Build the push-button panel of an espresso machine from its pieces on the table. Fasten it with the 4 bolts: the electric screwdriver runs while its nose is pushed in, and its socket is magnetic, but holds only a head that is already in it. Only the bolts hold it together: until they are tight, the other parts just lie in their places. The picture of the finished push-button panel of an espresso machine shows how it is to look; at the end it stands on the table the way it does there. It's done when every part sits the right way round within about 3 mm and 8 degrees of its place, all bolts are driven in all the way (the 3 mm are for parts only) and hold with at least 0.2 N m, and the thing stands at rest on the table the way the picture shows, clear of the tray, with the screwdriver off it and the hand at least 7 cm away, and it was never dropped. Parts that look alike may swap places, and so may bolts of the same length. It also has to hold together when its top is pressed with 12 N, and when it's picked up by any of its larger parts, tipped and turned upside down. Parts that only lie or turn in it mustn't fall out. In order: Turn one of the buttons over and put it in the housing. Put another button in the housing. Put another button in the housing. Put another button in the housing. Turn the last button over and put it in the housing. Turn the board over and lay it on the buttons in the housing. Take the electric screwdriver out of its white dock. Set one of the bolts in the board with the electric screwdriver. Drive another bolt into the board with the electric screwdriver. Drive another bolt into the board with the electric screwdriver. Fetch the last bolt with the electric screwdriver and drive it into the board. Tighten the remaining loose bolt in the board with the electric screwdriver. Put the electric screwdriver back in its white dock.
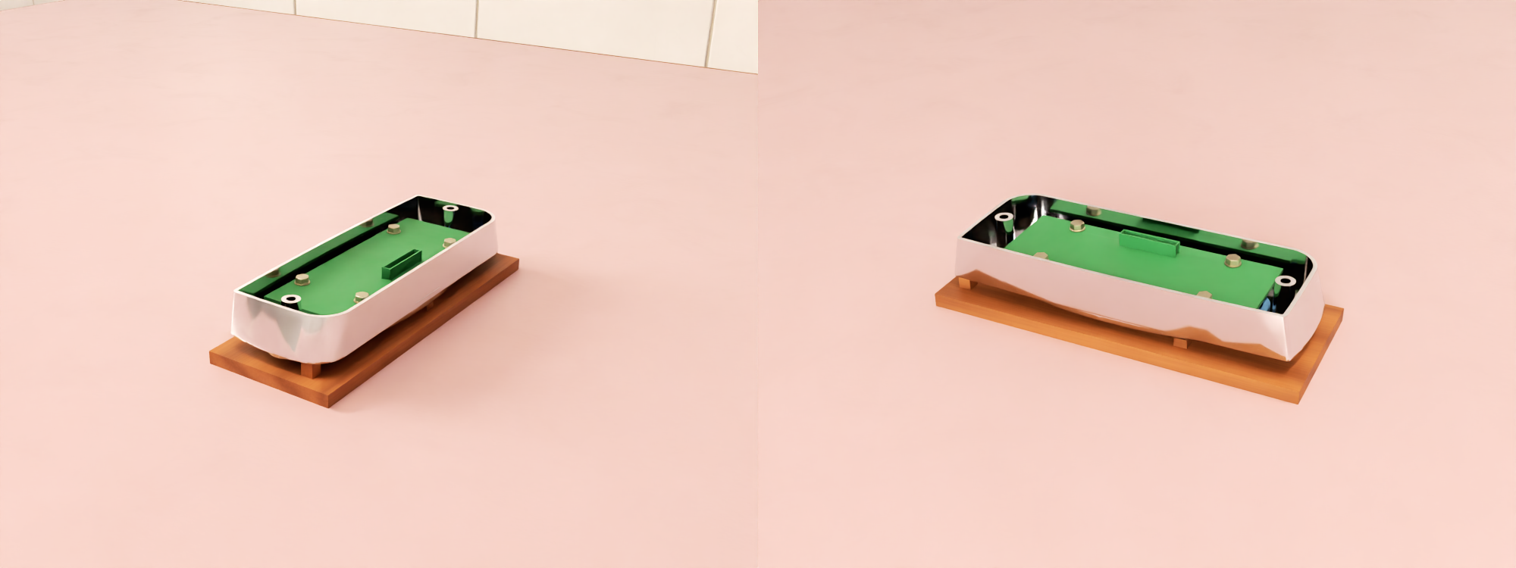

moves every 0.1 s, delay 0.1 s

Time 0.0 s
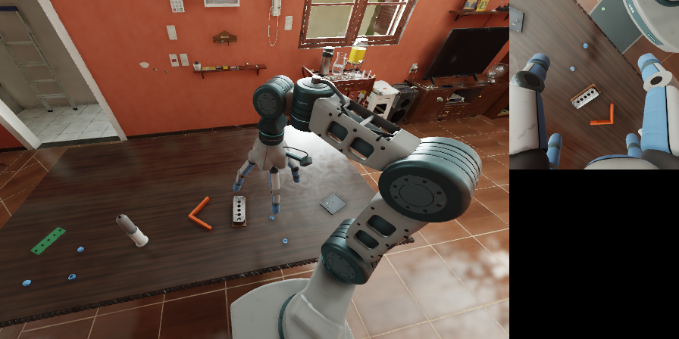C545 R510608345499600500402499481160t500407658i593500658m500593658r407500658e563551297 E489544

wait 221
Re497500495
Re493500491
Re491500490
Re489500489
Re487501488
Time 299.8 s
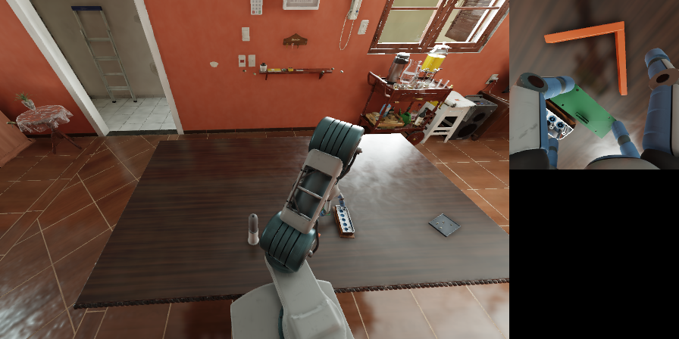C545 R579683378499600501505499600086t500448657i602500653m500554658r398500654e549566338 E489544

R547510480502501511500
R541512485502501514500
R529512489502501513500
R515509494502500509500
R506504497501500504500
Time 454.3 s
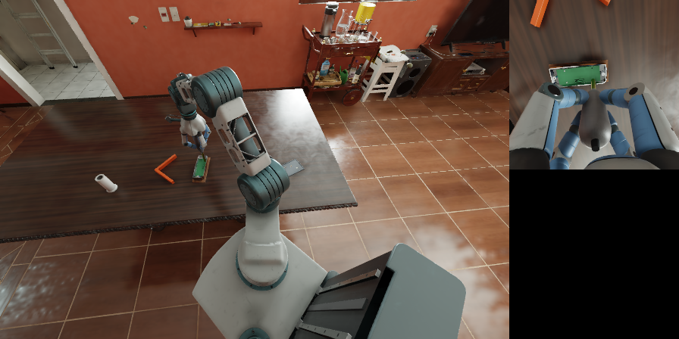C553 R436660408500600503577498564028t500476656i524500657m500523657r477500657e478565356 E452553

Rt499521489i461511473m494460471r541510470
Rt499521489i461511473m494459471r541510470
Rt499521489i461511473m494459471r540510471
Rt499521489i461511473m494460471r540510471
Rt499521489i461511474m494460472r541510471
Rt499521489i461511473m494460471r541510470
Rt499521489i461511473m494459471r541510470
Rt499521489i461511473m494459471r540510471
Rt499521489i461511473m494460471r540510471
Rt499521489i461511474m494460472r541510471
Rt499521489i461511473m494460471r541510470
Rt499521489i461511473m494459471r541510470
Rt499521489i461511473m494459471r540510471
Rt499521489i461511473m494460471r540510471
Rt499521489i461511474m494460472r541510471
Rt499521489i461511473m494460471r541510470
Rt499521489i461511473m494459471r541510470
Rt499521489i461511473m494459471r540510471
Rt499521489i461511473m494460471r540510471
Rt499521489i461511474m494460472r541510471
Rt499521489i461511473m494460471r541510470
Rt499521489i461511473m494459471r541510470
Rt499521489i461511473m494459471r540510471
Rt499521489i461511473m494460471r540510471
Rt499521489i461511474m494460472r541510471
Rt499521489i461511473m494460471r541510470
Rt499521489i461511473m494459471r541510470
Rt499521489i461511473m494459471r540510471
Rt499521489i461511473m494460471r540510471
Rt499521489i461511473m494460472r541510471
Rt499521489i461511473m494460471r541510470
Rt499521489i461511473m494459471r541510471
Rt499521489i461511473m494459471r540510471
Rt499521489i461511473m494460471r540510471
Rt499521489i461511474m494460472r541510471
Rt499521489i461511473m494460471r541510470
Rt499521489i461511473m494459471r541510471
Rt499521489i461511473m494459471r540510471
Rt499521489i461511473m494460471r540510471
Rt499521489i461511473m494460472r541510471
Rt499521489i461511473m494460471r541510470
Rt499521489i461511473m494459471r541510471
Rt499521489i461511473m494459471r540510471
Rt499521489i461511473m494460471r540510471
Rt499521489i461511473m494460472r541510471
Rt499521489i461511473m494460471r541510470
Rt499521489i461511473m494459471r541510471
Rt499521489i461511473m494459471r540510471
Rt499521489i461511473m494460471r540510471
Rt499521489i461511473m494460472r541510471
Rt499521489i461511473m494460471r541510470
Rt499521489i461511473m494459471r541510471
Rt499521489i461511473m494459471r540510471
Rt499521489i461511473m494460471r540510471
Rt499521489i461511473m494460472r541510471
Rt499521489i461511473m494460471r541510470
Rt499521489i461511473m494459471r541510471
Rt499521489i461511473m494459471r540510471
Rt499521489i461511473m494460471r540510471
Rt499521489i461511473m494460472r541510471
Rt499521489i461511473m494460471r541510470
Rt499521489i461511473m494459471r541510471
Rt499521489i461511473m494459471r540510471
Rt499521489i461511473m494460471r540510471
Rt499521489i461511473m494460472r541510471
Rt499521489i461511473m494460471r541510470
Rt499521489i461511473m494459471r541510471
R496501496503500497500t499521489i461511473m494459471r540510471
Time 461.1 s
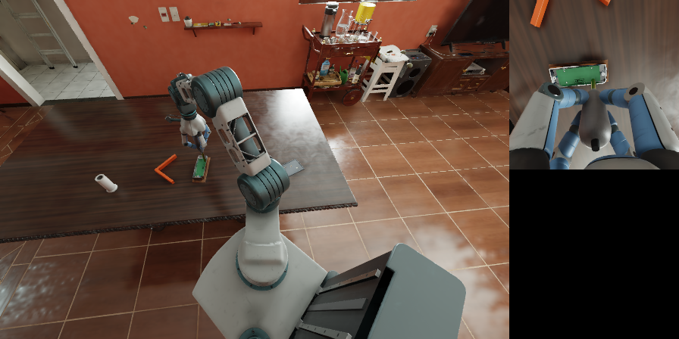C553 R436660408500600503577498564028t500476656i524500657m500523657r477500657e478565356 E452553

R489502490508500493500t499521489i461511473m494460471r540510471
R484504485511500489500t499521489i461511473m494460472r540510471
R483505485513500486500t499521489i461511473m494460472r540510471
R484506485514500486500t499521489i461511473m494461473r540510471e461510481
R482507484514500486500t499521489i461511473m494460472r540510471
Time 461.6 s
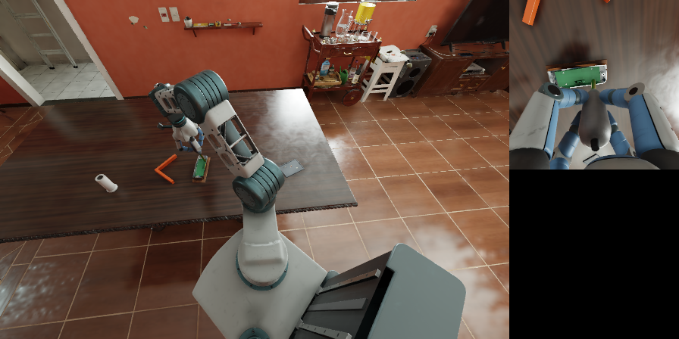C553 R431661403514598517576479562028t500476656i524500657m500523657r477500657e468564349 E452553

R487504487511500489500t499521489i461511473m494460472r540511472
R493500493t499521489i461511473m494460472r540511471
R501490500500500500500t499522489i461511473m494460472r541510471
R507480505496500505500t499521489i461511473m494459471r541510471
R513479508493500507500t499521489i461511473m494459471r541510470
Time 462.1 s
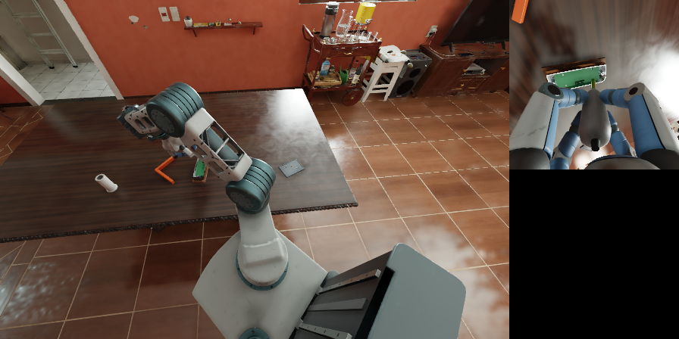C553 R427661399527592529571460558028t500476656i524500657m500523657r477500657e456567343 E452553

R521485509491499508500t499521489i461511473m494459471r541510470
R532488512489499510500t499522489i461511473m494460471r541510471
R542488515487499512500t499522489i461511473m494460471r541510471
R549489515487498513500t499521489i461511473m494459471r541510470
R551492513488497512500t499521489i461511473m494459471r541510470
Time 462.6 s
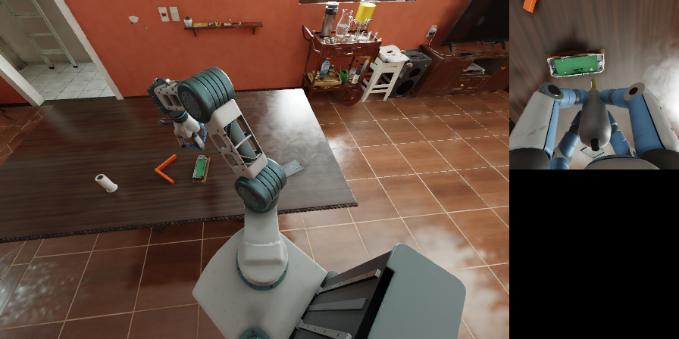C553 R439653404512598514575482563028t500476656i524500657m500523657r477500657e477561348 E452553

R553495508491497508500t499522489i461511473m494459471r541510470
R554497504495497504500t499522489i461511473m494460471r541510470
R553497500498497502500t499522489i461511473m494460472r541510470
R551497498499497501500t499522489i461511473m494460472r541510470
R551499497499496500500t499522489i461511473m494459471r541510470
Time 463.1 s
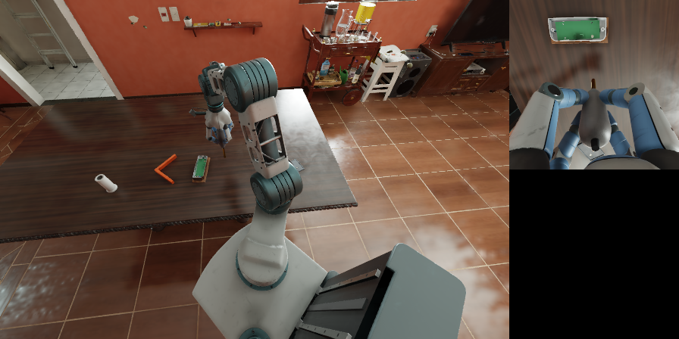C553 R469651407499600501572500569028t500476656i524500657m500523657r477500657e503556348 E452553

R551500497500496499500t499522489i461511473m494459471r541510470e531496491
R553500496500497499500t499522489i461511473m494460471r541510470
R554499495500497500500t499522489i461511473m494460472r541510470
R553499496499497500500t499522488i461511473m494460471r541510469
R551500497499497500500t499522489i461511473m494459471r542510470
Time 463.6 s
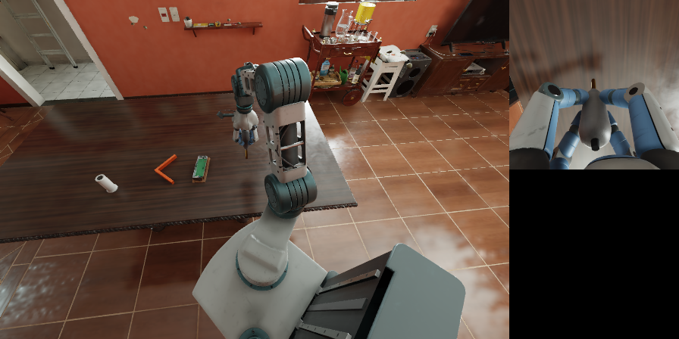C553 R494652405499600501568500573028t500476656i524500657m500523657r477500657e516554344 E452553

R551500497500497500500t499522489i461511473m494459471r541510470
R551500497500496500500t499522489i461511473m494460471r541510470
R551501498500496499500t499522489i461511473m494460472r541510470
R549504499500497499500t499522488i461511473m494460471r542510469
R546509498501497500500t499522488i461511473m494459471r542510469
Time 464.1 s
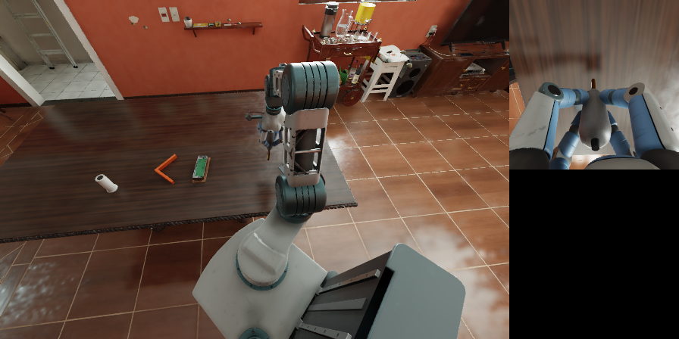C553 R521652404499600501563500578028t500476656i524500657m500523657r477500657e528554340 E452553

R543515495t499522489i461511473m494459471r541510470
R535518494501498500500t499522489i461511473m494460471r541510470
R525516496501498500500t499522489i461511473m494460472r541510470
R514510499t499522489i461511473m494459471r542510469
Rt499522489i461511473m494459471r542510469
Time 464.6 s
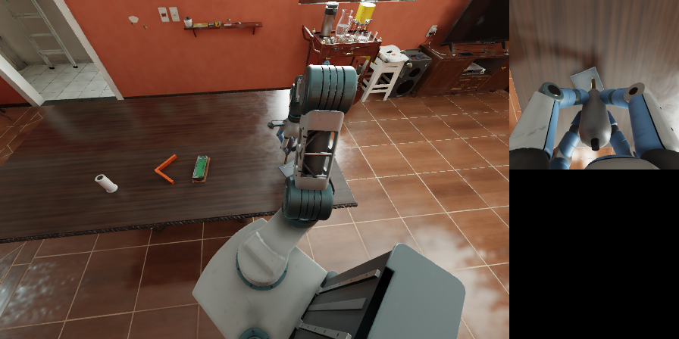C553 R541660402499600502560499580028t500476656i524500657m500523657r477500657e537555340 E452553

R501499500t499522489i461511473m494459471r541510470
Rt499522488i461511473m494460471r541510470
Rt499522489i461511473m494460472r541510470
Rt499522488i461511473m494459471r542510469
R499499500t499522489i461511473m494459471r542510470
Rt499522489i461511473m494459471r541510470
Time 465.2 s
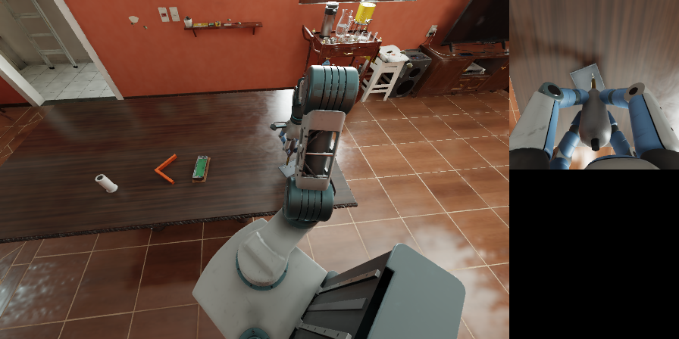C553 R543661402499600503559498580028t500476656i524500657m500523657r477500657e538556341 E452553

Rt499522489i461511473m494460472r541510470
Rt499522489i461511473m494460472r541510470
Rt499522488i461511473m494459471r542510469
Rt499522489i461511473m494459471r542510470
Rt499522489i461511473m494459471r541510470
Rt499522488i461511473m494460471r541510470
Rt499522489i461511473m494460472r541510470
Rt499522489i461511473m494459471r542510470
Rt499522489i461511473m494459471r542510470
Rt499522489i461511473m494459471r541510470
Rt499522489i461511473m494460472r541510470
Rt499522489i461511473m494460472r541510470
Rt499522489i461511473m494459471r542510470
Rt499522489i461511473m494459471r542510470
Rt499522488i461511473m494459471r541510470
Rt499522488i461511473m494460471r541510470
Rt499522489i461511473m494460472r541510470
Rt499522489i461511473m494459472r541510470
Rt499522489i461511473m494459471r541510470
Rt499522489i461511473m494459471r542510470
Rt499522489i461510473m494460472r542510470
Rt499522489i461510473m494460472r541510470
Rt499522488i461510473m494460471r541510470
Rt499522489i461510473m495459471r541510470
R499500499t499522488i461510473m495459471r541510470
R497503499t499522489i461510473m494460472r541510470
R496506499t499522489i461510473m494460472r541510470
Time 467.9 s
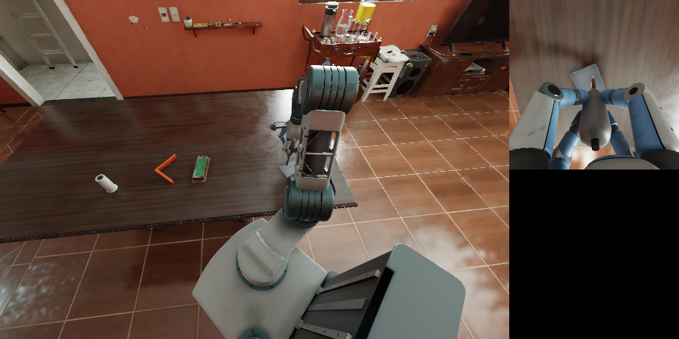C553 R543661402499600503559498580028t500476656i524500657m500523657r477500656e538556341 E452553

R497507499t499522488i461510472m494460471r541510469
R498506499t499522489i461510473m495459471r542510470
R499504499t499522488i461510473m495459471r541510470
R500503500t499522488i461510472m494460471r541510470
R500502500t499522489i461510473m494460472r541510470
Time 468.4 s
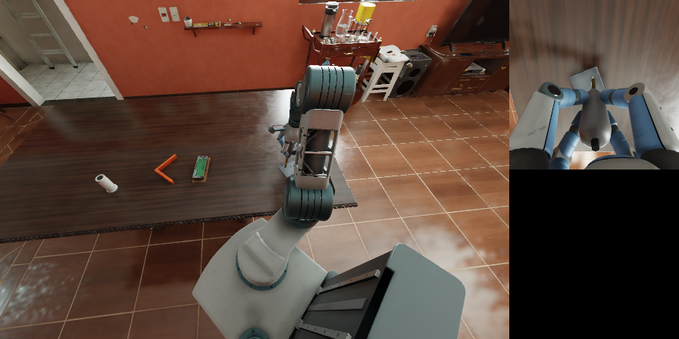C553 R541665402499600502559499580028t500476656i524500657m500523657r477500657e537556342 E452553

R500501500500504501500t499522489i461510473m494460472r541510471
R499501498500513501500t499522488i461510472m494460471r541510470e502501498
R498502497500522500500t499522489i461510473m494460472r541510471
R496501495500530500500t499522489i461510473m494460473r540510471
R495501495500535500500t499522488i461510472m494460472r541510470
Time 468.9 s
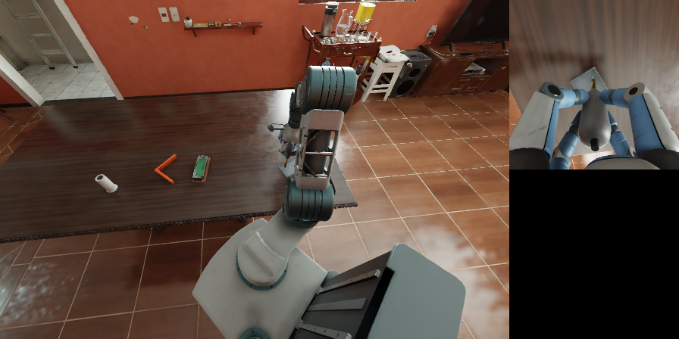C553 R541665402499600503576499565028t500476656i524500657m500523657r477500657e537556342 E452553

R495502495500536500500t499522488i461510472m494460472r541510469
R495501495500534500500t499522488i461510472m494461472r541510470
R495501495499530500500t499522488i461510472m494461472r541510470
R496501496499523500500t499522489i461510473m494461473r541510471
R496501497499512500500t499522488i461510473m494461473r541510470
